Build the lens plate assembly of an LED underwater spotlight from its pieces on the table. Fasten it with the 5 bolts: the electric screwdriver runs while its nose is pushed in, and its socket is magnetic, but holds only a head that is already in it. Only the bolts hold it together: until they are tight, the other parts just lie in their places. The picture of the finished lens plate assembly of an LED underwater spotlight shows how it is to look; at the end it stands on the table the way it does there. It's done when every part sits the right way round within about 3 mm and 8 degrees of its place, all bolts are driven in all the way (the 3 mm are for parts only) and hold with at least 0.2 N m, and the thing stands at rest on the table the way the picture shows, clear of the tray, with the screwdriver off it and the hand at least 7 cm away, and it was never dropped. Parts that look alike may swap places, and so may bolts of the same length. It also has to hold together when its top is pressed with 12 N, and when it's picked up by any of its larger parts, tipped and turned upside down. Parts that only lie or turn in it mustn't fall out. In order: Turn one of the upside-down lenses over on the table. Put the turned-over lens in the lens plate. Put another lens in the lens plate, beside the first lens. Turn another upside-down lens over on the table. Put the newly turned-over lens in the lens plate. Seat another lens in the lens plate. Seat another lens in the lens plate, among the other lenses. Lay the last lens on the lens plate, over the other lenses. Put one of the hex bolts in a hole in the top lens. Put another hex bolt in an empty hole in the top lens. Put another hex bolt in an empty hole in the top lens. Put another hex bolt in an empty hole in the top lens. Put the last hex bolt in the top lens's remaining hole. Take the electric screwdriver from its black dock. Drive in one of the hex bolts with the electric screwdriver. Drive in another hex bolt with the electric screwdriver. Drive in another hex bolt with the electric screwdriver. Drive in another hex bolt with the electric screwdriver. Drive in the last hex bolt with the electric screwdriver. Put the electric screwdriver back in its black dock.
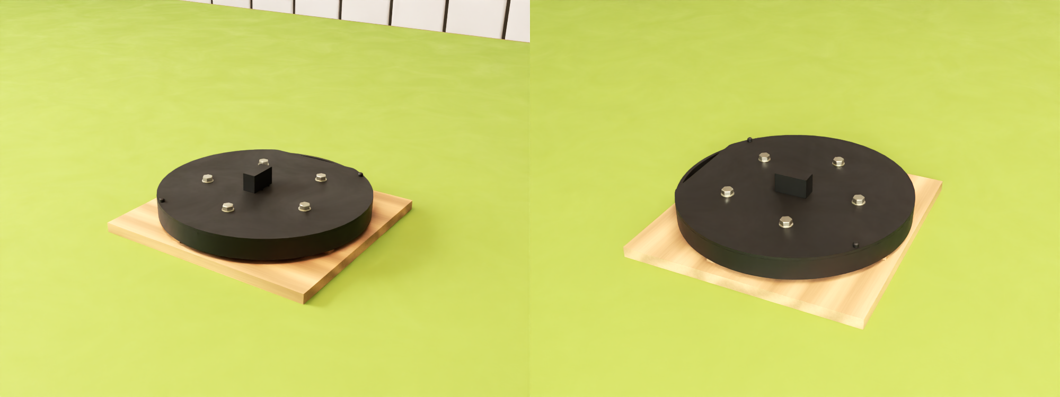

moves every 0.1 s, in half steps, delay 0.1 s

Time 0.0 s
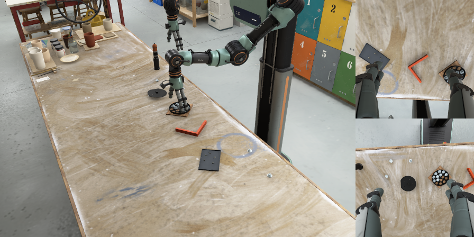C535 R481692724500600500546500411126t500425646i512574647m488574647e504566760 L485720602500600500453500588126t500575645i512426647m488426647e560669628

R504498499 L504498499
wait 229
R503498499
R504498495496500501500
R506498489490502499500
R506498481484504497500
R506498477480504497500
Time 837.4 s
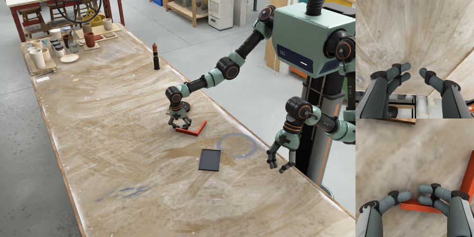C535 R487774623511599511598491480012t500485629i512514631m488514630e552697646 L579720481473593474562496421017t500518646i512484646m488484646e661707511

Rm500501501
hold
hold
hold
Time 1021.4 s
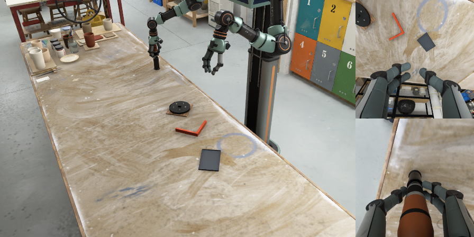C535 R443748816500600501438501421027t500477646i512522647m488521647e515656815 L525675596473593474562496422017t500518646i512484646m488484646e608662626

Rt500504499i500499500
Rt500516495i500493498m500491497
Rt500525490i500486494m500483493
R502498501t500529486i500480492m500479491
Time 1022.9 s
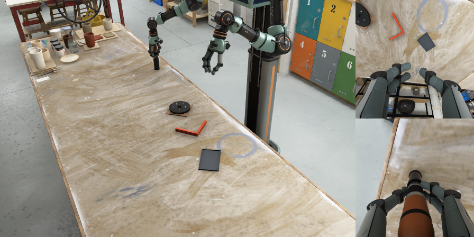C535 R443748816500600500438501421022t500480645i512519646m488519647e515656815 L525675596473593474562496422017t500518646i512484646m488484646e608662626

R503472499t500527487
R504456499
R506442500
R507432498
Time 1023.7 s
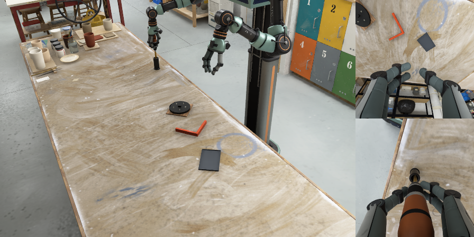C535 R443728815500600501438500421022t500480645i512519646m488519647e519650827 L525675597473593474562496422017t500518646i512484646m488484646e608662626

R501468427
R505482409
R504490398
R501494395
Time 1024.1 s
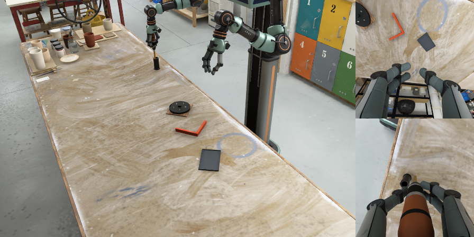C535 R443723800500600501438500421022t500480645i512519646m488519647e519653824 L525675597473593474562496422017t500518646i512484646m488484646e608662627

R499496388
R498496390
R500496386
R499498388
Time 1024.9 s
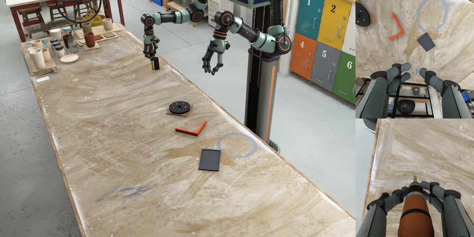C535 R442723754500600501438501422022t500480645i512519646m488519647e516666787 L525675596473593474562496422017t500518646i512484646m488484646e608662626

R502494437
R501494458
R502496482
R502496494
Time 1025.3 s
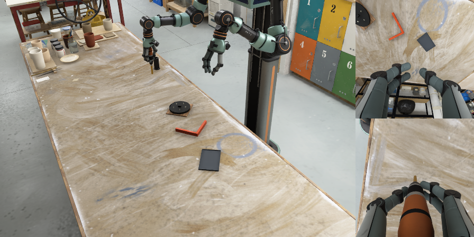C535 R442723742500600501438501422022t500480645i512519646m488519647e515666775 L525675596473593474562496422017t500518646i512484646m488484646e608662626

Ri500481492
hold
hold
hold
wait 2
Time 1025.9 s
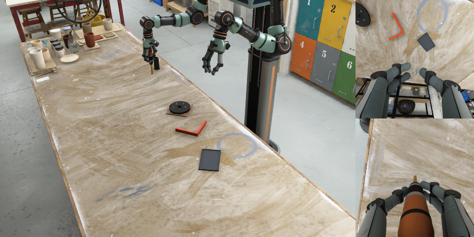C535 R442723742500600501438500422022t500480645i512519646m488519647e515666774 L525675596473593474562496422017t500518646i512484646m488484646e608662626

Rt500527488 B500502500
B499510500
B499522500
B498535500
B497546500
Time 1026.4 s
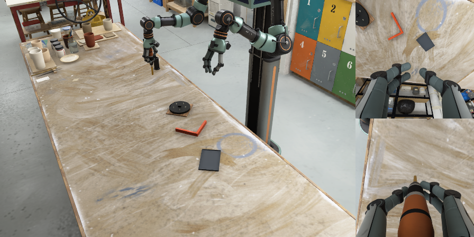C535 R443723740500600500438500422022t500480646i512519646m488519647e517666771 L527674594473593474562496422017t500518646i512484646m488484646e610662623

B496555500
B496561500
B496567500
B496568500
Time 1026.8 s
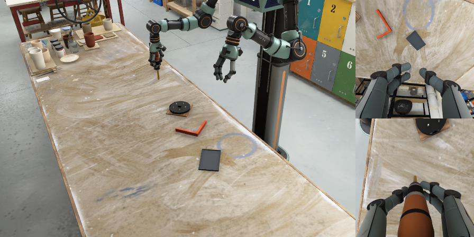C535 R455723720500600500438500421022t500480646i512519646m488519647e528666752 L539675574473593474562496422017t500518646i512484646m488484646e622661604

B496566500
B496563500
R501498504 B497561500
B497553500
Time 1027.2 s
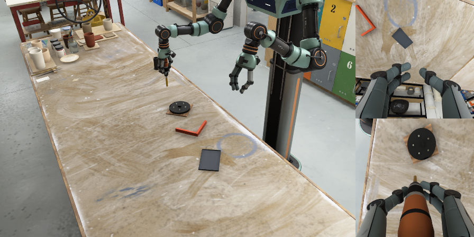C535 R469723696500600501438500422022t500480646i512519646m488519647e542666728 L553675550473593474562496422017t500518646i512484646m488484646e635662581

B498543500
B498531500
B499519500
hold
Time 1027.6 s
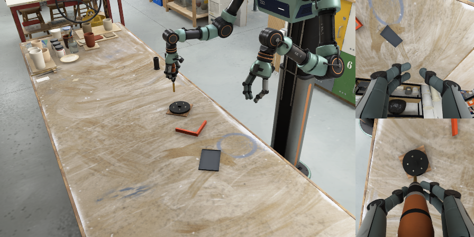C535 R479722679500600501438501422022t500480646i512519646m488519647e551666712 L563675533473593475562497422017t500518646i512484646m488484646e644662565

hold
hold
hold
hold
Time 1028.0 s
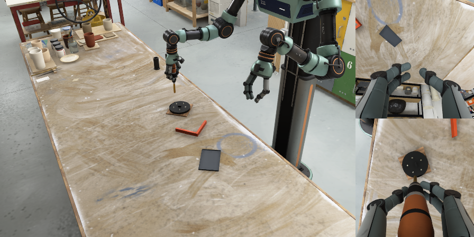C535 R479723679500600500438500422022t500480646i512519646m488519647e552666711 L562675534473593474562496422017t500518646i512484646m488484646e645662564

hold
hold
hold
hold
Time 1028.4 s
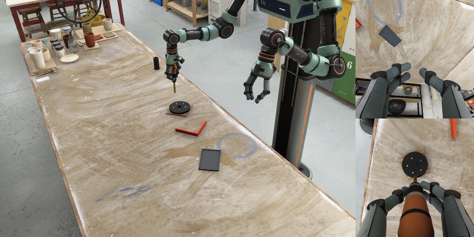C535 R480723678500600501438500422022t500480646i512519646m488519647e552666711 L563675533473593475562496422017t500518646i512484646m488484646e646662563

hold
hold
hold
hold
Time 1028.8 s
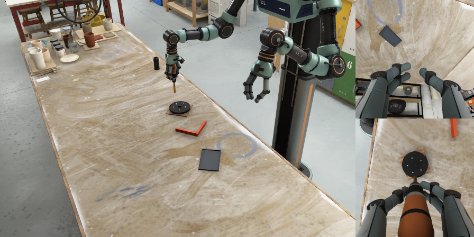C535 R479723679500600500438500422022t500480646i512519646m488519647e552666711 L563675533473593474562496422017t500518646i512484646m488484646e646662563

hold
R501498503
R500512506
R498530512
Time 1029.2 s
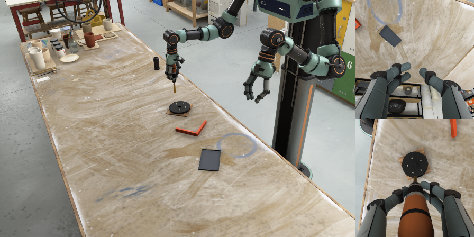C535 R479723678500600501438500422022t500480646i512519646m488519647e552666711 L563675533473593474562496422017t500518646i512484646m488484646e646662563

R494552517
R491564520
R492556516
R494534511
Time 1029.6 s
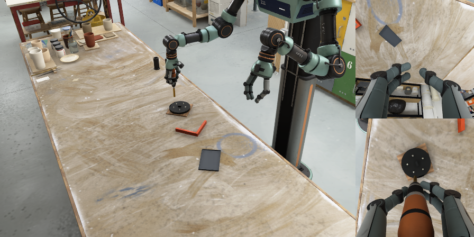C535 R478733681500600501438501422022t500480646i512519646m488519647e551666711 L563675533473593474562496422017t500518646i512484646m488484646e646662563

R499512504
hold
R504496501
hold
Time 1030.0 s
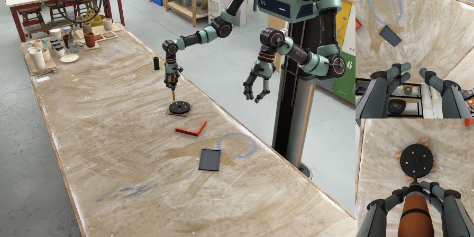C535 R477738683500600501438501421022t500480646i512519646m488519647e550665711 L563675533473593474562496422017t500518646i512484646m488484646e646662563

hold
hold
hold
hold
R502496501m500478490
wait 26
Rt500526488
hold
hold
hold
hold
hold
hold
hold
hold
hold
hold
hold
hold
hold
hold
hold
hold
hold
hold
hold
hold
hold
hold
hold
hold
Ri500480492
hold
hold
R513498500498500506500
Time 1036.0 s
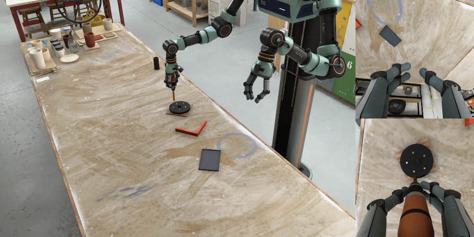C535 R477738683500600500438500422022t500480646i512519646m488519647e550665711 L563675533473593474562496422017t500518646i512484646m488484646e646662563

R525502500498500514500
R534504501498500518500
R534504501498500520500
R532504500498500520500
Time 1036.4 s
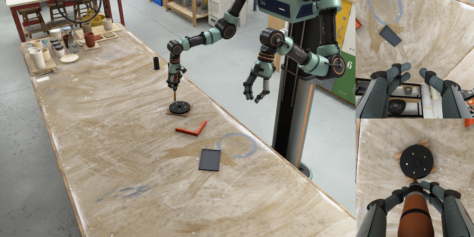C535 R481739682492600499438495422022t500480646i512519646m488519647e558669714 L563675533473593474562496422017t500518646i512484646m488484646e646662563

R532506500498500520500
R530506499498500520500
R532506500498502518500
R522506499498500512500
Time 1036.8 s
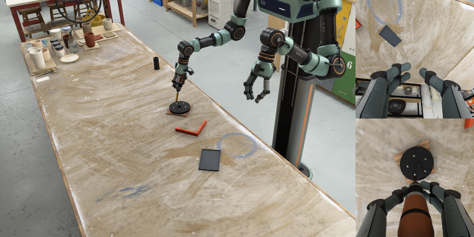C535 R487741682478597498440484422022t500479646i512519646m488519647e571674717 L563675533473593474562496422017t500518646i512484646m488484646e646662563

R509506499
R500504500
R497502501
hold
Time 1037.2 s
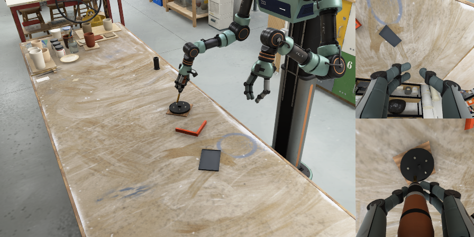C535 R489742682473596497441481422022t500479646i512519646m488519647e576675718 L563675533473593474562496422017t500518646i512484646m488484646e645662563

R502498501
hold
hold
hold
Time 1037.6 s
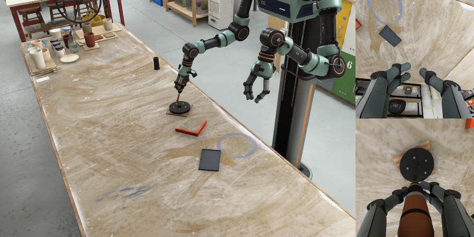C535 R489743682473596497441481422022t500479646i512519646m488519647e576675718 L563675533473593474562496422017t500518646i512484646m488484646e645662563

hold
hold
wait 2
R499498502
R499500502
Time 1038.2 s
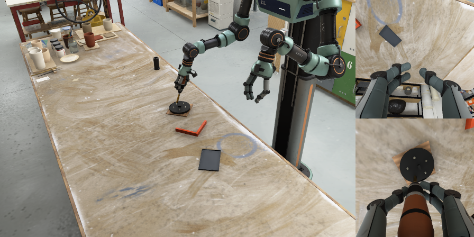C535 R489743682473596497441481422022t500479646i512519646m488519647e576675718 L563675533473593474562496422017t500518646i512484646m488484646e645662563

R499502502
R501502503
R501500503
R501500503
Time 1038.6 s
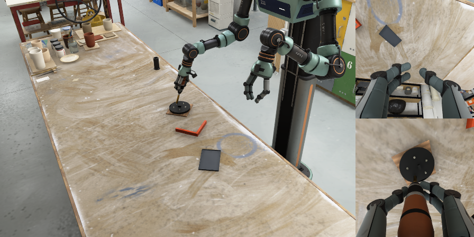C535 R488744682473596497441481422022t500479646i512519646m488519647e575675718 L563675533473593474562496422017t500518646i512484646m488484646e645662563

R502502501
R502502501
R502502501
R499504502
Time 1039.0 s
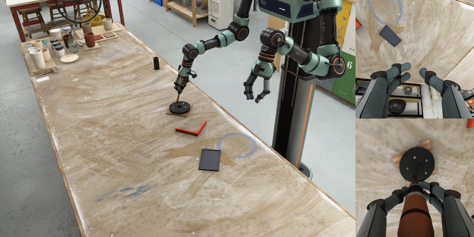C535 R488744682472596497441481422022t500480646i512519646m488519646e575675718 L563675533473593474562496422017t500518646i512484646m488484646e645662563

R499506502
hold
Rt500526489
R499504502
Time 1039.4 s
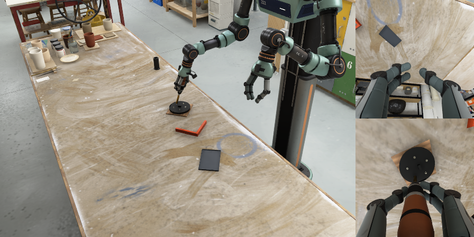C535 R488745682472596497441480422022t500480646i512519646m488518646e575675718 L563675533473593474562496422017t500518646i512484646m488484646e645662563

hold
hold
hold
hold
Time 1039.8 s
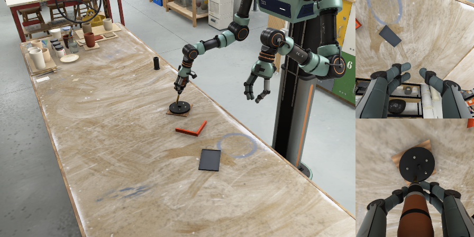C535 R488745682472596497441480422022t500479646i512519646m488518646e575675717 L563675533473593474562496422017t500518646i512484646m488484646e645662563

hold
hold
R501500503
R501496503
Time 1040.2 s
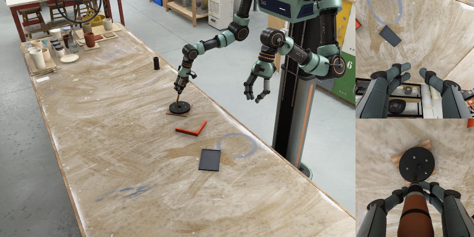C535 R488745682472596497441480422022t500479646i512519646m488518646e575675717 L563675533473593474562496422017t500518646i512484646m488484646e645662563

R501494503
R501492503
R494490500501500492500
R484488499502500482500
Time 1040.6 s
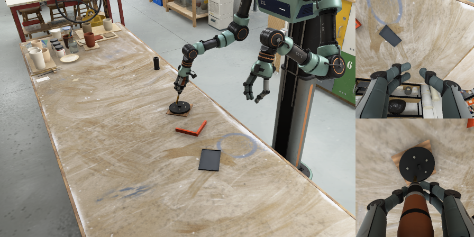C535 R488744682473596497440481422022t500479646i512519646m488518646e575675718 L563675533473593474562496422017t500518646i512484646m488484646e645662563

R475488498504500476500
R473492498504500474500
R473494498504500474500
R475492498502500475500
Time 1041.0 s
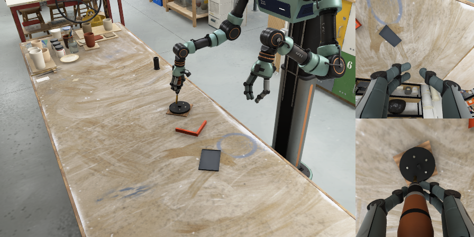C535 R483743681490599499438493422022t500479646i512519646m488518646e563671714 L563675533473593474562496422017t500518646i512484646m488484646e645662563

R484494499501500484500
hold
R504500501
R504502501
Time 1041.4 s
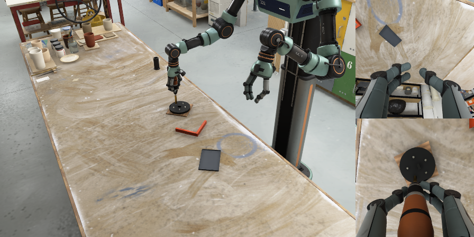C535 R480743681500600500438500421022t500479646i512519646m488518646e553666710 L563675533473593474562496422017t500518646i512484646m488484646e646662563

R504502501
R502504501
R502506501
R502506501
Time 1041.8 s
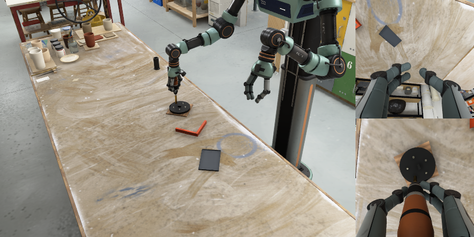C535 R480744681499600500438500421022t500479646i512519646m488518646e553666710 L563675533473593474562496422017t500518646i512484646m488484646e646662563

R502506501
R501508503
hold
hold
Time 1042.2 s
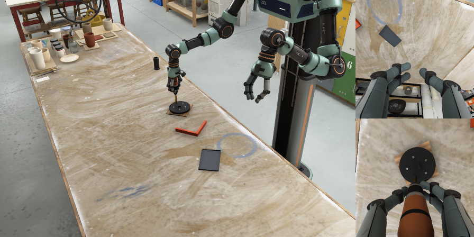C535 R480744681499600501438500421022t500479646i512519646m488518646e552666709 L563675533473593474562496422017t500518646i512484646m488484646e646662563

hold
hold
hold
hold
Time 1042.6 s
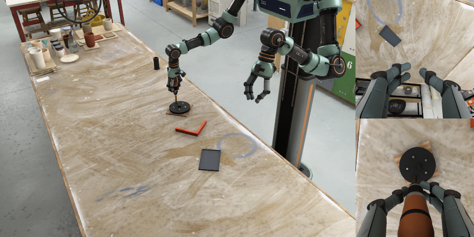C535 R480744681500600501438500421022t500479646i512519646m488518646e552666709 L563675533473593474562496422017t500518646i512484646m488484646e645662563

hold
R503506503
hold
R504506501
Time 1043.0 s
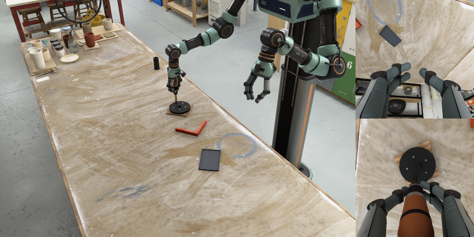C535 R480744681500600501438500421022t500479646i512519646m488518646e552666709 L563675533473593474562496422017t500518646i512484646m488484646e645662563

hold
hold
hold
hold
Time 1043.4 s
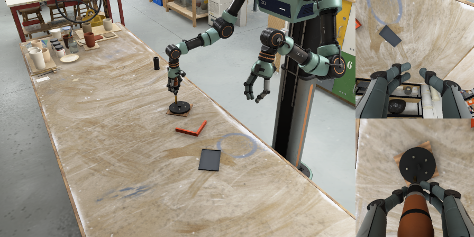C535 R480745681499600501438500421022t500479646i512519646m488518646e552666709 L563675533473593474562496422017t500518646i512484646m488484646e645662563

R502506501
hold
R504506501
hold
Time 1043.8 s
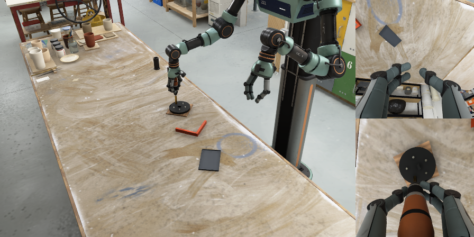C535 R480745681499600501438500421022t500479646i512519646m488518646e552666709 L563675533473593474562496422017t500518646i512484646m488484646e645662563

hold
R503506503
hold
hold
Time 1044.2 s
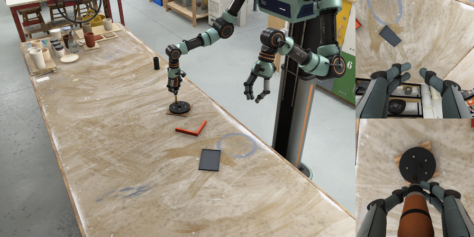C535 R480745681499600501438500421022t500479646i512519646m488518646e552666709 L563675533473593474562496422017t500518646i512484646m488484646e645662563

Rm500478491
hold
hold
hold
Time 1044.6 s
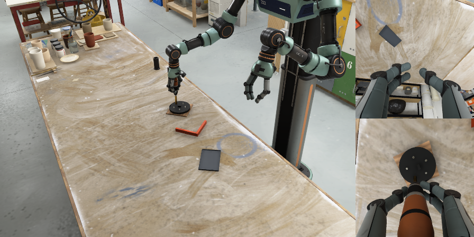C535 R480745681499600501438500421022t500479646i512519646m488518646e552666709 L563675533473593474562496422017t500518646i512484646m488484646e645662563

hold
hold
R504504501500502500500
hold
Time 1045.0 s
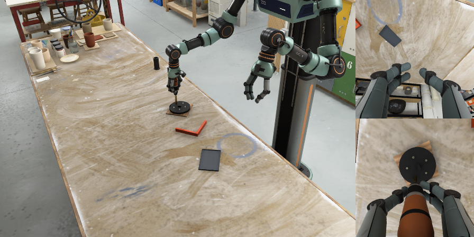C535 R480745681499600500438500421022t500479646i512518646m488518646e552666709 L563675533473593474562496422017t500518646i512484646m488484646e645662563

hold
hold
hold
hold
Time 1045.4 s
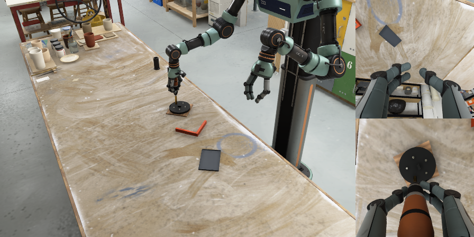C535 R480745681499600501438500422022t500479646i512518646m488518646e552666709 L563675533473593474562496422017t500518646i512484646m488484646e645662563

hold
R503502505498500499500
R503498509494500500500
R503496516485500499500
